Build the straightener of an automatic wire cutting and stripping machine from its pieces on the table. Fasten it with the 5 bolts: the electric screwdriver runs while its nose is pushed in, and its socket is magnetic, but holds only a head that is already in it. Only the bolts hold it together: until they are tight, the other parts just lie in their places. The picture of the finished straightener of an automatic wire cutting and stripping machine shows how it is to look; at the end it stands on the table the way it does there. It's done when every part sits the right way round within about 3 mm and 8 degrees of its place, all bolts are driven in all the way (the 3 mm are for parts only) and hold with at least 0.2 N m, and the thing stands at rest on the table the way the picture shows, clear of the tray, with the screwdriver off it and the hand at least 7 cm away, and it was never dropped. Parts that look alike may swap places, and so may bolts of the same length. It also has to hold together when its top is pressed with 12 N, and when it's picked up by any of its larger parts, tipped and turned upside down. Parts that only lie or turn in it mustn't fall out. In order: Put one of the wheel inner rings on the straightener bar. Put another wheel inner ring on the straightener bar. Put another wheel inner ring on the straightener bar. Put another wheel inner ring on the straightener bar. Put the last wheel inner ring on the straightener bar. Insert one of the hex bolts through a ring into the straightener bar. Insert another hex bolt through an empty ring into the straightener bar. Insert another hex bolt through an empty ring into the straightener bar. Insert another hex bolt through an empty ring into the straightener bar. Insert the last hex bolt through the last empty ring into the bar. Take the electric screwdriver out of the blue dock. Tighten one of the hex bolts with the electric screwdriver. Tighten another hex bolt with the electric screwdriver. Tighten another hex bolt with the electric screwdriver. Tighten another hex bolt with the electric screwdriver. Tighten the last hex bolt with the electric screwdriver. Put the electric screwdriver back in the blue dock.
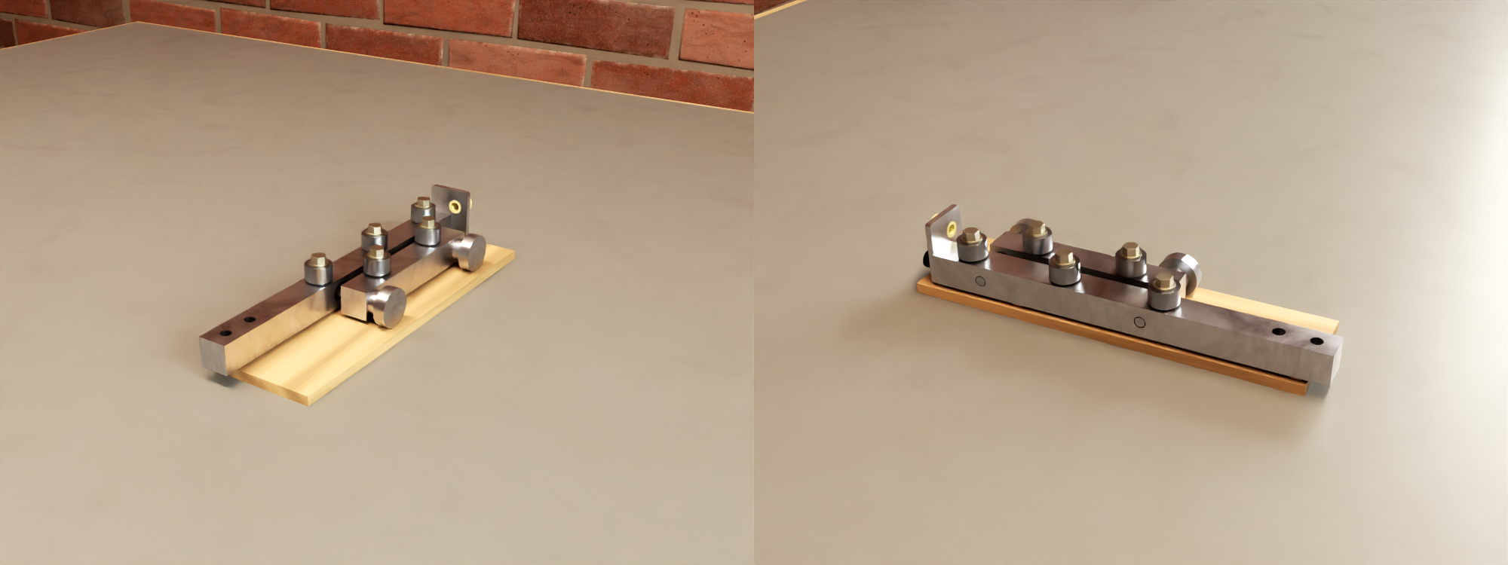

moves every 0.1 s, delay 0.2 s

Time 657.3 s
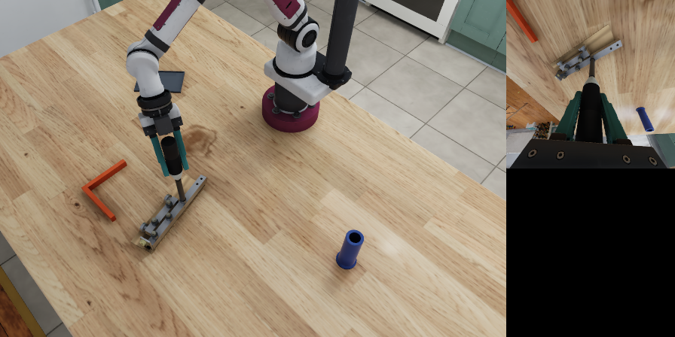C554 R455693390517591462591500540034

hold
R500505500
hold
hold
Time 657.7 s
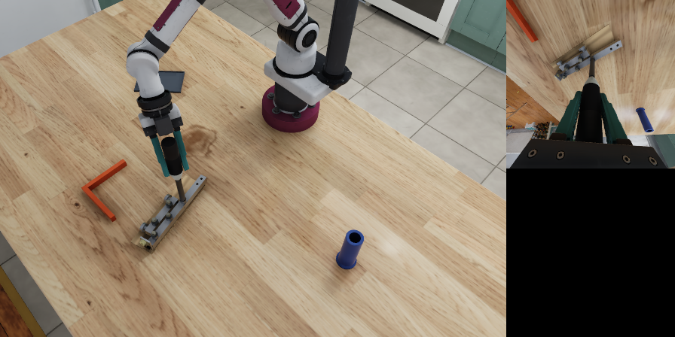C554 R455694390517591462591500541034

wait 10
R500502500
R500498500500498500500
R501497500500497500500
R501498500
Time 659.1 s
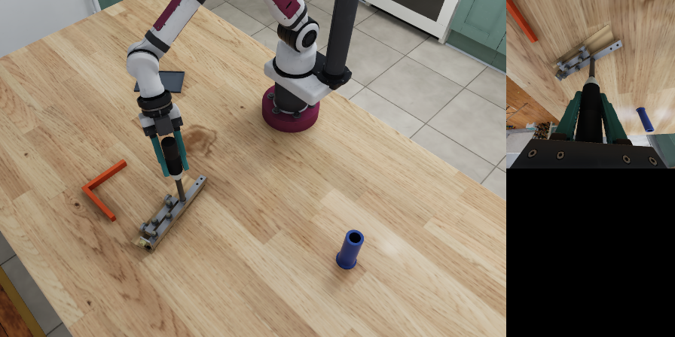C554 R455693390517591462591500540034

R500497500500498500500
R500496500500497500500
R500495500
R500495500
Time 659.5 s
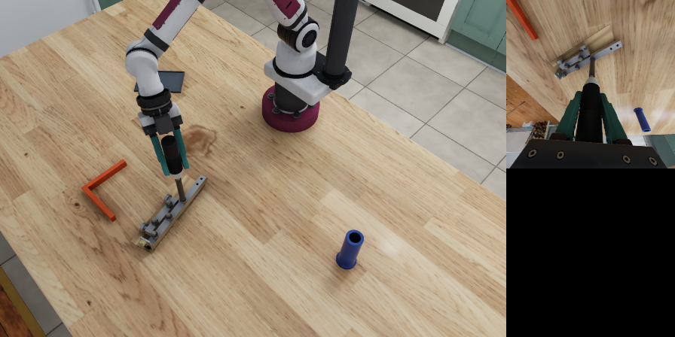C554 R455692390518591463590500543034

hold
hold
hold
hold
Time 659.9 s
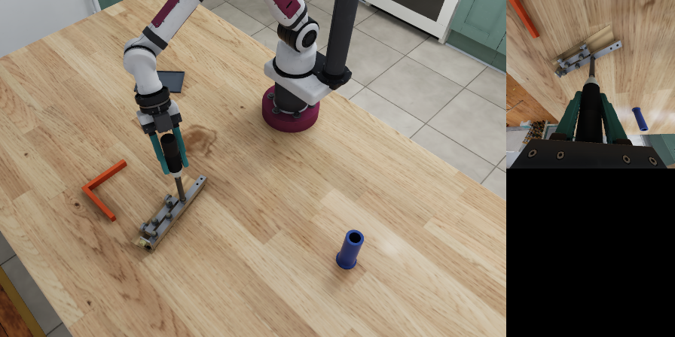C554 R455691390518591463589500545034

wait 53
R500498500
R500495500
R500492500500501500500
R497490499500504500500
R494489498501507500500
R490490496501511500500
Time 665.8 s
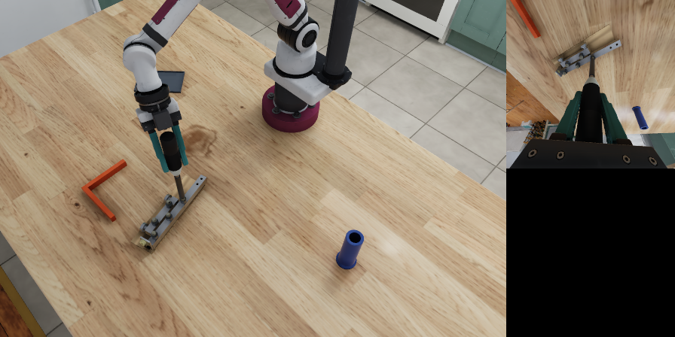C554 R455689390518591463590500544034

R487491494500514500500
R486491494500513500500
R487493495500511500500
R490495496500509500500
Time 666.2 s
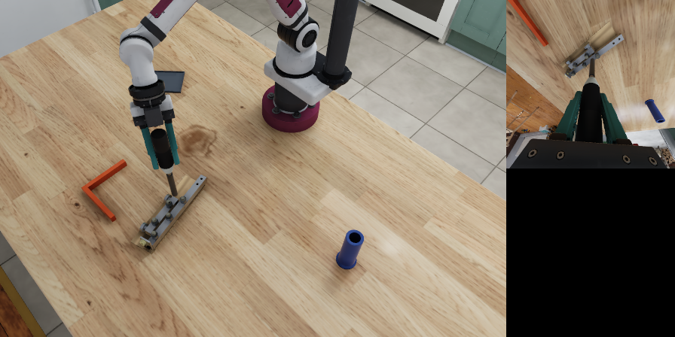C554 R450685388511591461596500528034

R492496497500507500500
hold
hold
hold
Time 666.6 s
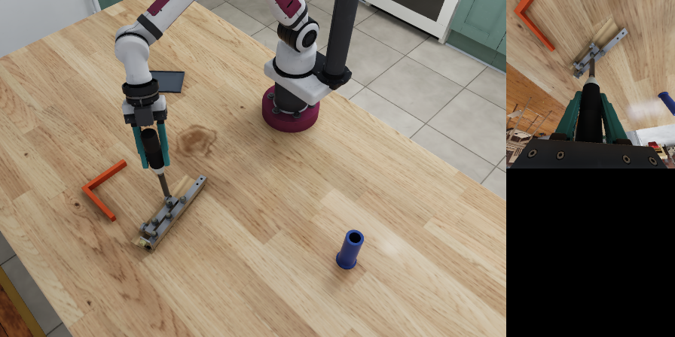C554 R446683386507591460599500516034

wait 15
R499504500
R499511500
R500512500
R500510500
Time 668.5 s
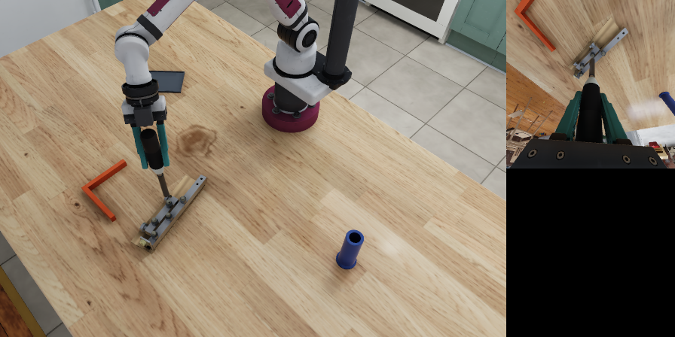C554 R446684386507591460599500516034

R500508500
R500505501
R500503501
R500502500
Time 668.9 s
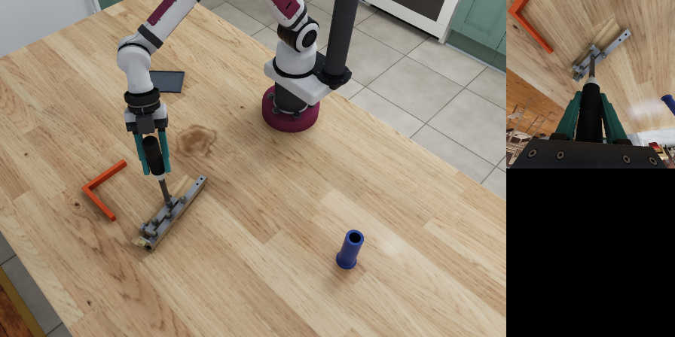C554 R446689386507591460599500516034

hold
R500500500
hold
R500500500
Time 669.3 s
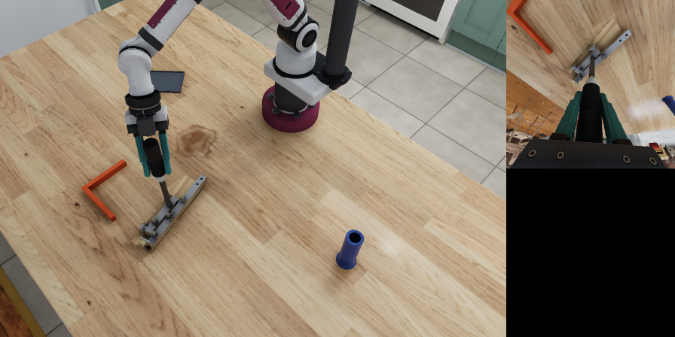C554 R446690386507591460599500516034

R500500500
R500500500
hold
hold
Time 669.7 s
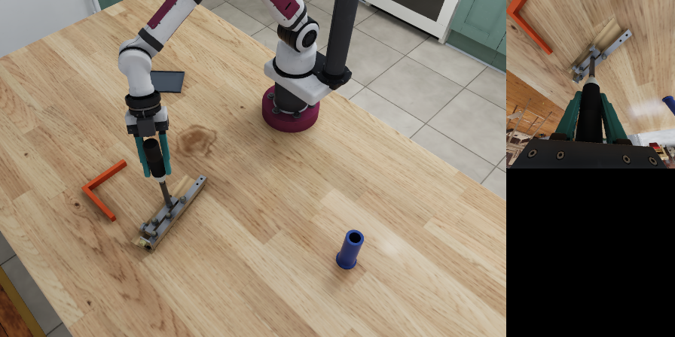C554 R446690386507591460599500516034

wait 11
R500500500
hold
R500500500
R500500500
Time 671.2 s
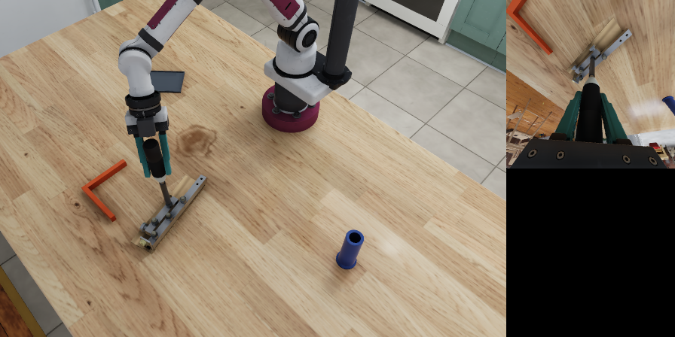C554 R446691386507591460599500516034

R500501500
hold
hold
hold
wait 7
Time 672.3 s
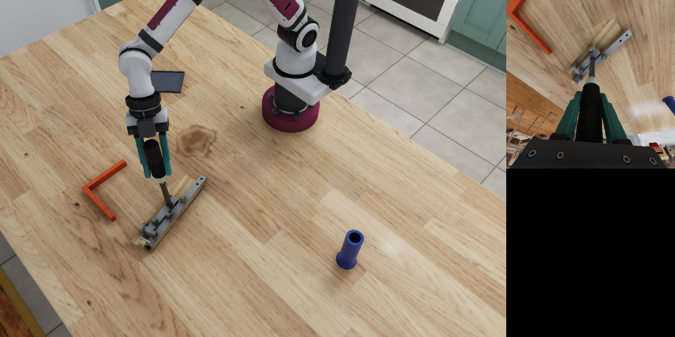C554 R446691386507591460599500516034

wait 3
R500501500
R500502500
R500503500
R500504500
R500504500
R500504500
hold
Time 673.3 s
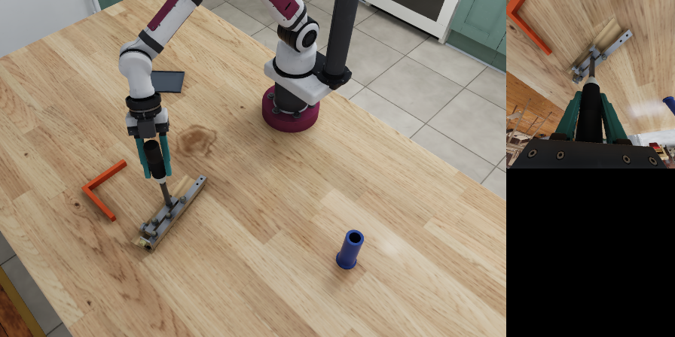C554 R446692386507591460599500516034

hold
R500504500
hold
hold
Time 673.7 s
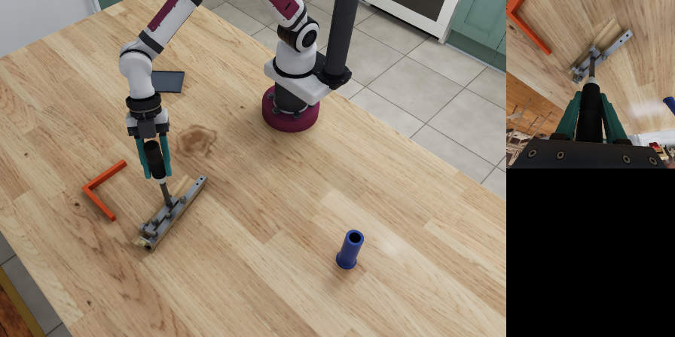C554 R446692386507591460599500516034

R500504500
hold
R500504500
hold
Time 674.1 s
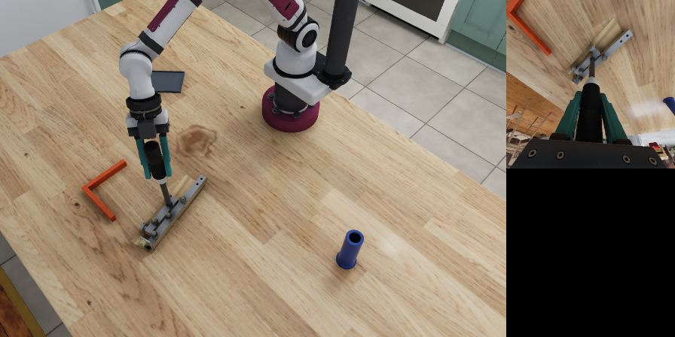C554 R446692386507591460599500516034

R500504500
R500504500
R500505500
hold
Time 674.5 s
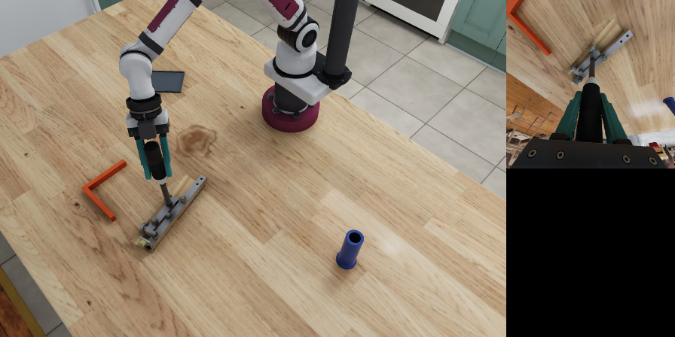C554 R446693386507591460599500516034

hold
R500505500
hold
R500505500
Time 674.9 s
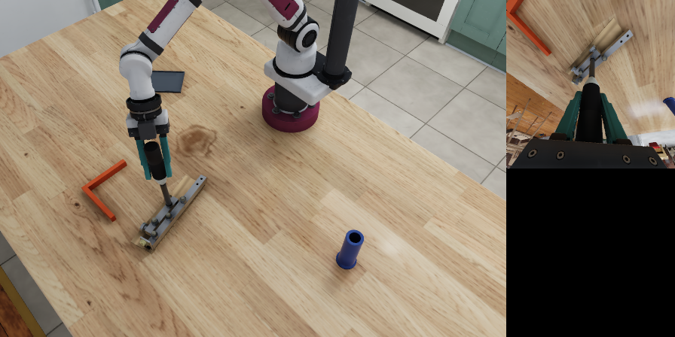C554 R446693386507591460599499516034

hold
R500506500
hold
hold
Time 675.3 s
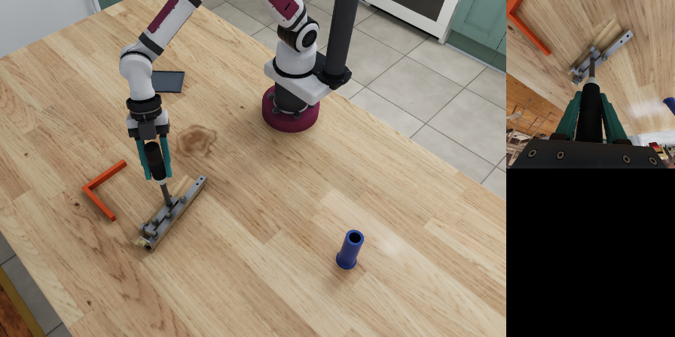C554 R446693386507591460599499516034

R500506500
hold
hold
hold
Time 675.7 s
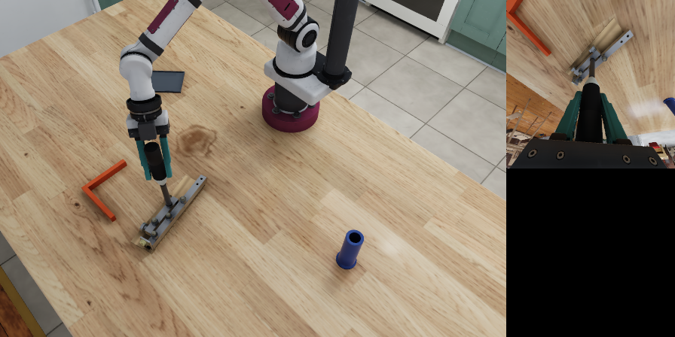C554 R446693386507591460599499516034

hold
hold
R500505500
hold
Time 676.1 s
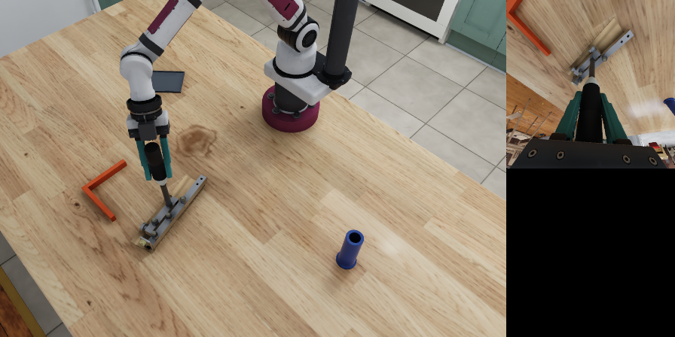C554 R446694386507591460599500516033

hold
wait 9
R500503500
R500500500501499500500
R501497500501498500500
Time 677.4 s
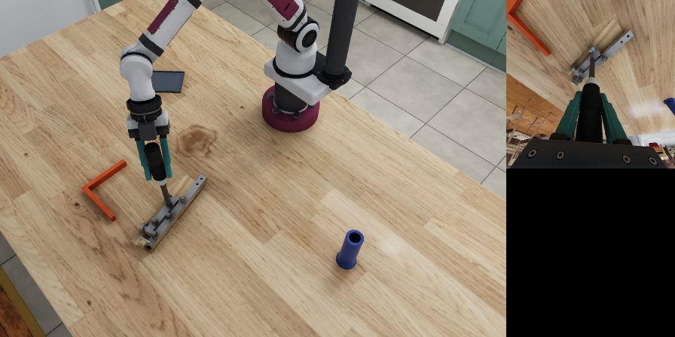C554 R446694386507591460599500516033

R501497500500498501500
R501497500500498500500
R500496500500498500500
R500495500500498500500
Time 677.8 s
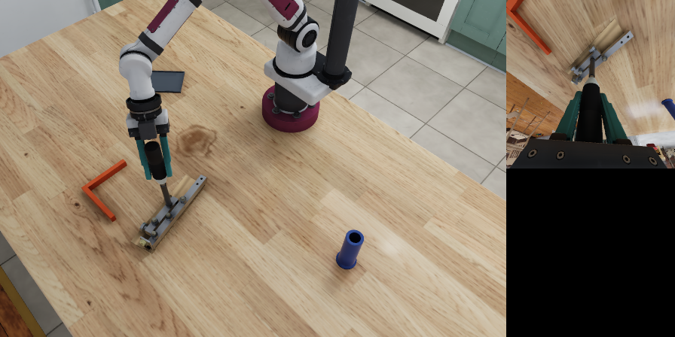C554 R446693386507591460598500518033

R500494500
hold
hold
hold
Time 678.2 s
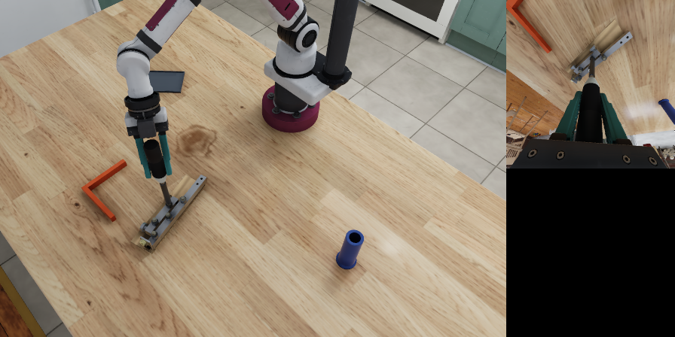C554 R446691386508592461598500521033

R500499500
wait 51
R500496500
R500493500
R500490498
R501487493500499500500
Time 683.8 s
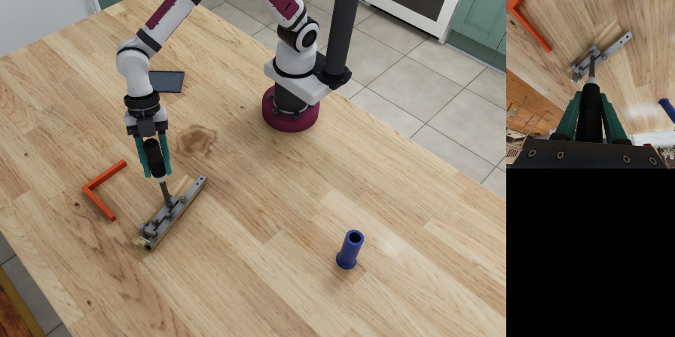C554 R446690386508591461598500520033

R502487488
R502489485
R502491485500499500500
R502492487
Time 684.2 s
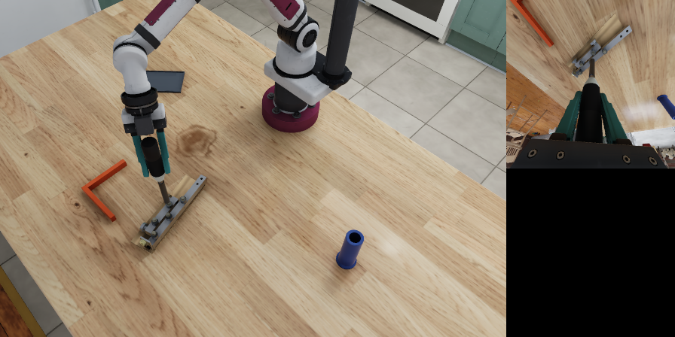C554 R447685382509592461598500521033

R501495491
R500498496499500500500
hold
hold
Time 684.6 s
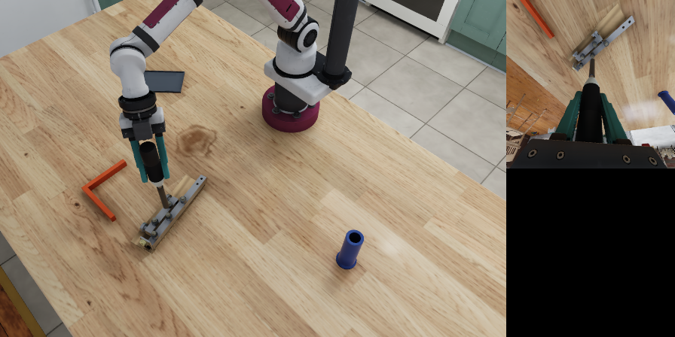C554 R447683377509592461598500522033

hold
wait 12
R500499500500496500500
R501499500500490500500
R501499501500486500500
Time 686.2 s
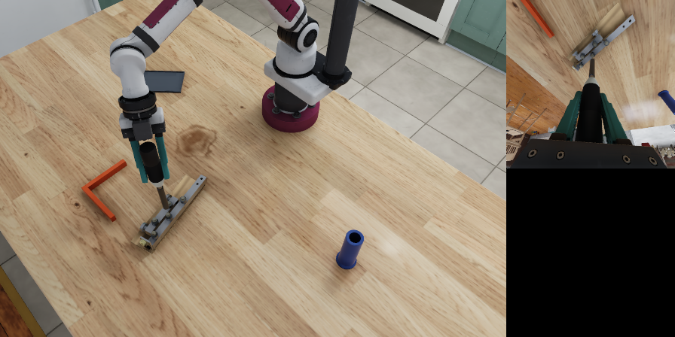C554 R447683377509591461598500522033

R501499501500485500500
R501499500499485500500
R501499500499485500500
R500499500500489501500
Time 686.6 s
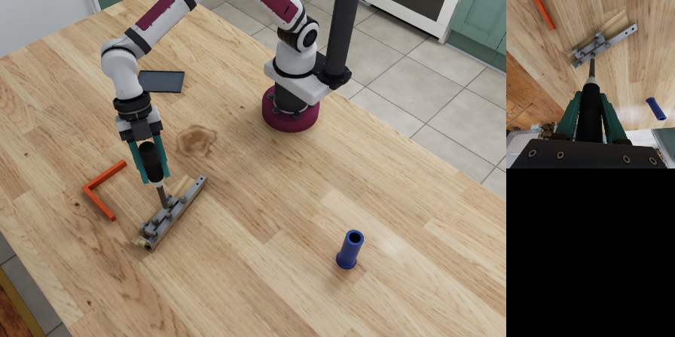C554 R448683377516592464592500540033

R500499500500495501500
hold
hold
hold
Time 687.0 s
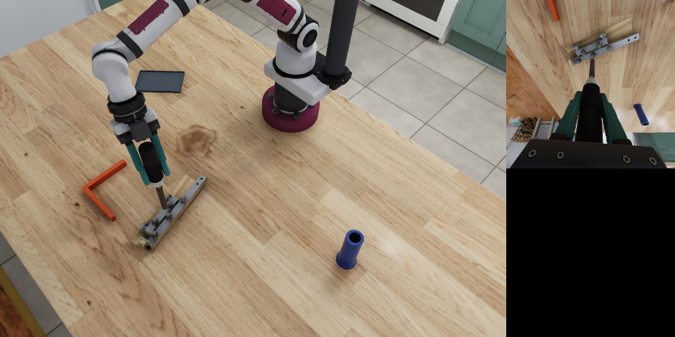C554 R448683377521592466584500554033

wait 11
R500500500
R501505500
R501511500
R501513500
R500510500
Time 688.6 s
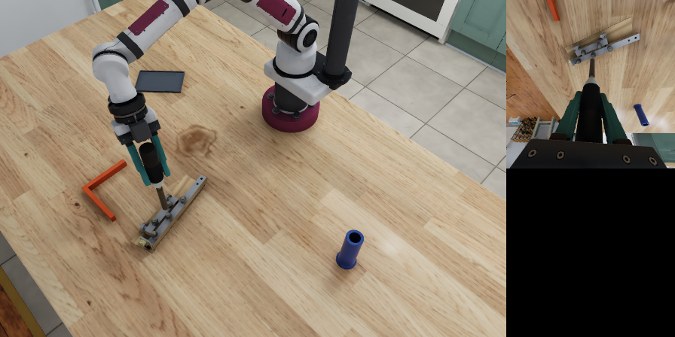C554 R448684377521592466584500554033

R500507500
R500505500
R500503500
hold
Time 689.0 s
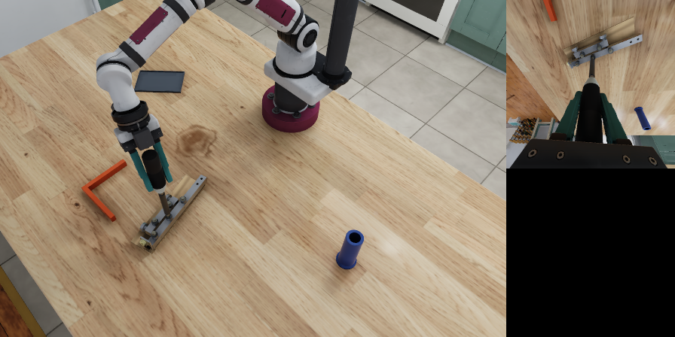C554 R448689377521592466584500554033

R500500500
R500501500
hold
R500500501
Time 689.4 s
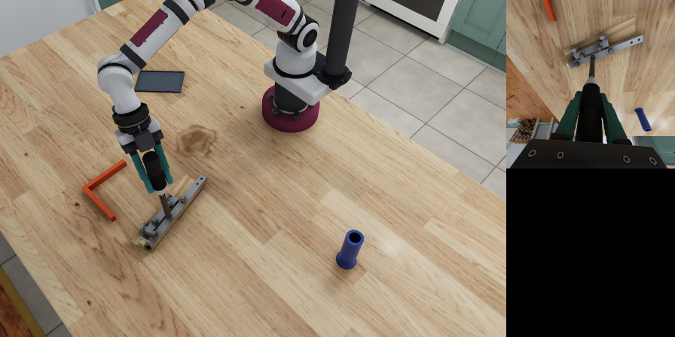C554 R448690377521592466584500554033

hold
hold
hold
R500500500
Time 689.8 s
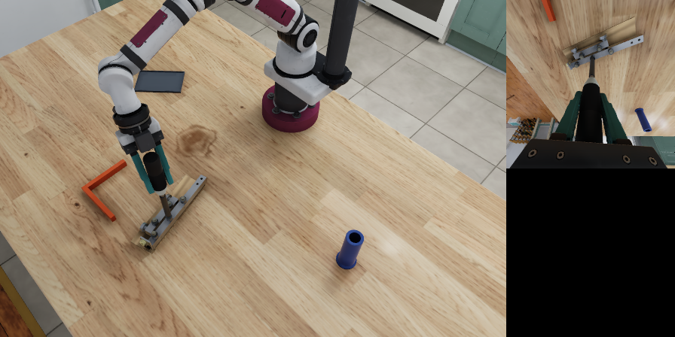C554 R448690377521592466584500554033

hold
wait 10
R501499500
hold
R500500500
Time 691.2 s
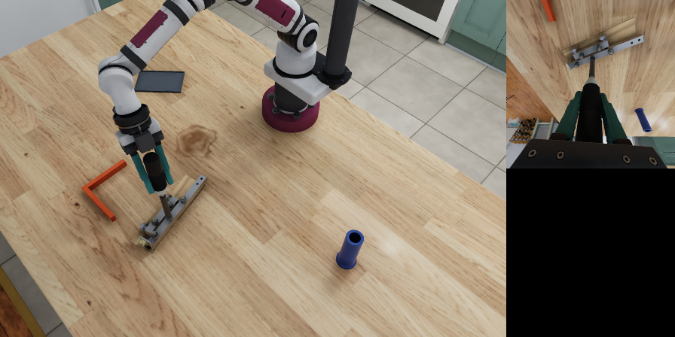C554 R448691377521592466584500554033

hold
R500500500
R500500500
hold
R500500500
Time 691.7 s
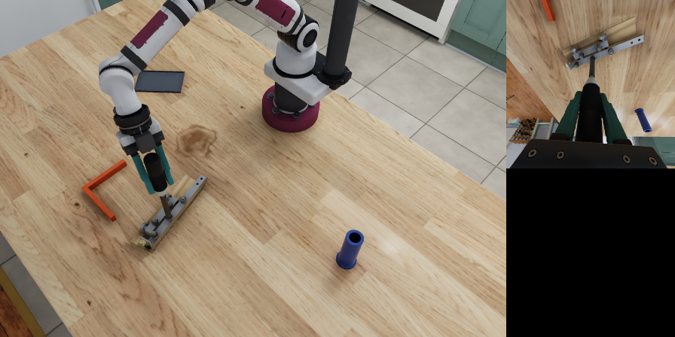C554 R448691377521592466584500554033

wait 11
R500500500
R500502500
R500503500
R500504500
R500504500
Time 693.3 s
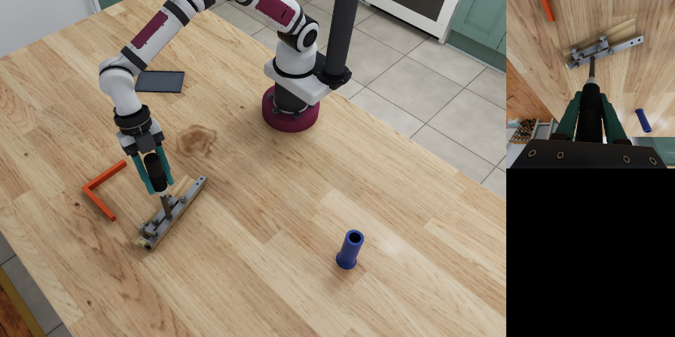C554 R448691377521592466584500554033

R500504500
hold
hold
R500504500
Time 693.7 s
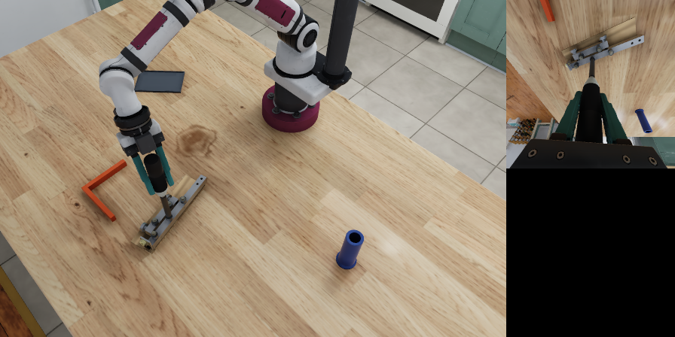C554 R448692377521592466584500554033

hold
R500504500
hold
R501504500500500500500
